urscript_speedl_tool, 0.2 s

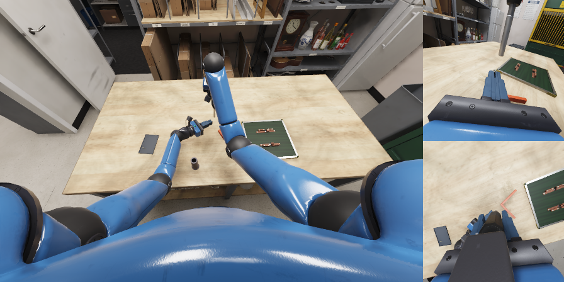R 16 502 571, 4 94 34, 99 0 -11, 37. L -9 699 558, 84 10 53, 53 0 -85, 2. Base. Camera 829, 0 86 52, 100 0 0

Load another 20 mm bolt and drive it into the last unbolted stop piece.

speedl(in_tool([0.015, -0.123, -0.003, 0.00, 0.00, 0.00]), a=5) # right
rq_move(181) # right
speedl(in_tool([0.021, -0.083, -0.053, 0.09, 0.14, 0.01]), a=5) # left
rq_move(255) # left
set_base([0.000, 0.000, 0.00])
